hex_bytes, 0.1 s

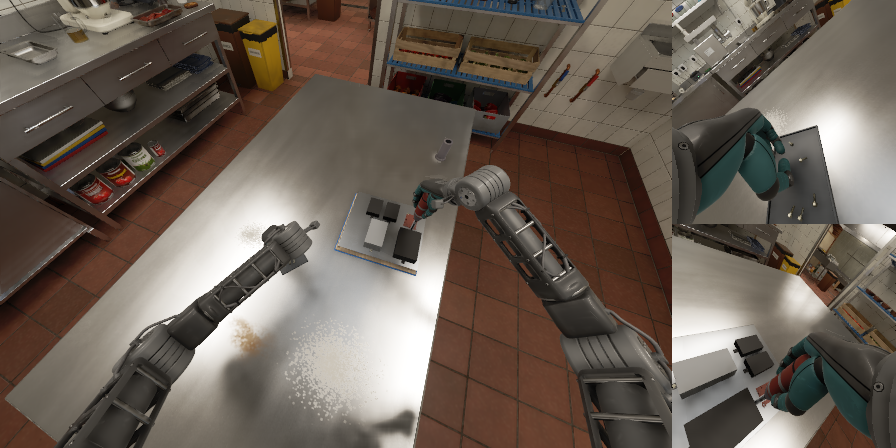R 258 551 392, -1 100 -5, -20 5 98, 27, tips 15 25 124, 24 66 125, 6 67 125, -10 43 56. L -181 683 334, -1 100 1, 79 2 -62, 2, tips 17 -35 106, 18 -59 108, 6 -43 74, -10 -40 66. Base. Head 0 58. Camera 1476, 0 85 52, 100 0 0

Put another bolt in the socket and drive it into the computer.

807806800800800800DF8800800800800800800800800800800800800800800800800800800FC2800800800800800800800800800800800800800800800800800
